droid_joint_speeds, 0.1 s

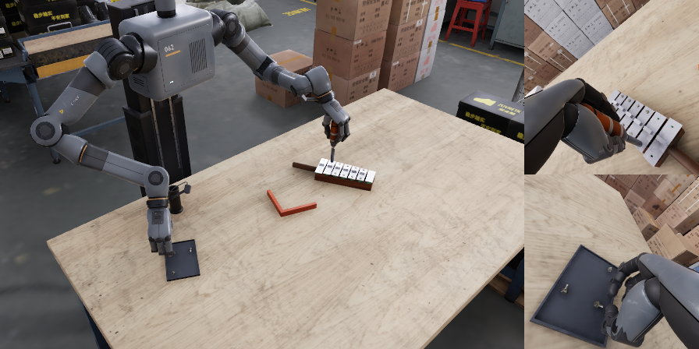R joints -16 58 -31 116 -5 -67 97, 414 -381 24, 4 -2 -100, 72 -69 4, 3, tips 17 33 108, 25 60 109, 6 44 75, -13 40 67. L joints 3 43 -14 118 25 -74 30, 536 305 152, -3 2 -100, -100 0 3, 21, tips 17 -27 124, 25 -64 124, 6 -64 124, -14 -43 56. Torso joints 704. Base. Camera 1245 -892 991, -53 60 -59, 75 66 -1

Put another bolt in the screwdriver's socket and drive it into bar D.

[0.00, 0.00, 0.00, 0.00, 0.00, 0.00, 0.00, 0.97, 0.000, 0.000, 0.000, 0.000, 0.000, 0.000, 0.000, 0.000, 0.000, 0.000, 0.000, 0.000, 0.00, 0.00, 0.00, 0.00, 0.00, 0.00, 0.00, 0.93, 0.000, 0.000, 0.000, 0.000, 0.000, 0.000, 0.000, 0.000, 0.000, 0.000, 0.000, 0.000, 0.000, 0.000, 0.000, 0.00]
